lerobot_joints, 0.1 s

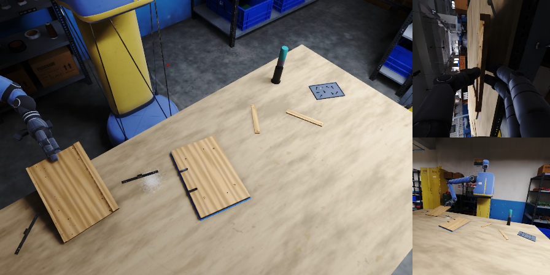R joints 14 84 -88 119 63 -18 -122, 538 -555 77, 96 0 -28, -28 -1 -96, 2, tips 0 -11 175, 15 13 178, -15 13 177. Torso joints 773. Base. Camera 1322 -445 954, -47 37 -80, 61 79 1
{"j1.pos": 14.0, "j2.pos": 83.6, "j3.pos": -88.3, "j4.pos": 119.1, "j5.pos": 62.8, "j6.pos": -17.9, "j7.pos": -121.7, "grip.pos": 1, "thumb_x.pos": 0.0, "thumb_y.pos": -11.4, "thumb_z.pos": 175.4, "index_x.pos": 15.2, "index_y.pos": 13.4, "index_z.pos": 177.6, "middle_x.pos": -15.2, "middle_y.pos": 13.3, "middle_z.pos": 177.3, "t1.pos": 773.1, "forward.pos": 0.0, "left.pos": 0.0, "turn_left.pos": 0.0}

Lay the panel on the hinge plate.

{"j1.pos": 17.6, "j2.pos": 90.5, "j3.pos": -85.0, "j4.pos": 125.3, "j5.pos": 49.3, "j6.pos": -23.9, "j7.pos": -116.2, "grip.pos": 0, "thumb_x.pos": 0.0, "thumb_y.pos": 13.4, "thumb_z.pos": 161.5, "index_x.pos": 15.2, "index_y.pos": -8.8, "index_z.pos": 167.4, "middle_x.pos": -15.2, "middle_y.pos": -7.9, "middle_z.pos": 167.7, "t1.pos": 773.2, "forward.pos": 0.0, "left.pos": 0.2, "turn_left.pos": 0.0}
